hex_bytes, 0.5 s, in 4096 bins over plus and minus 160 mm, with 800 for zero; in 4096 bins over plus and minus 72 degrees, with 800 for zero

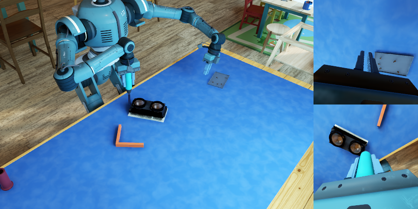R -126 856 1159, 0 100 -1, -90 0 -43, 34. L 301 960 1416, -22 97 -13, 60 24 76, 11. Base. Camera 1056, 1 65 76, 100 -2 0

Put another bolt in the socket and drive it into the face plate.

800800800800800800FFF6CFC5C8606C17C39B1E66800800800
